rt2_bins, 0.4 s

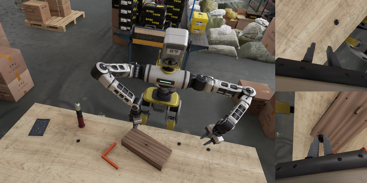R 318 -141 116, 0 2 -100, 88 48 1, 14. L 318 314 119, -5 -32 -94, -84 -50 22, 34. Base. Camera 1078 -28 1077, -75 -12 -65, -21 98 7

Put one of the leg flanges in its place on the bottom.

0 128 126 116 125 127 129 227 111 174 89 185 117 87 177 128 128 128
